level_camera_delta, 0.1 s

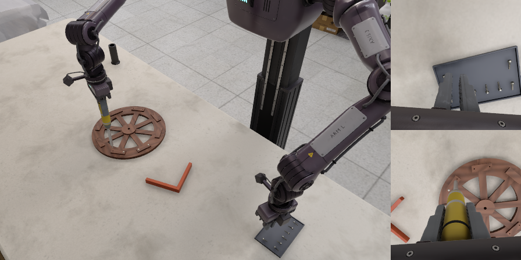R -332 757 872, 0 100 -8, -52 7 85, 29. L 219 921 513, -7 100 4, 88 5 47, 9. Base. Camera 1739, -1 70 71, 100 1 0

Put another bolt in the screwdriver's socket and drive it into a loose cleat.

R500499500500500500471 L525514479496473492501 B500500500
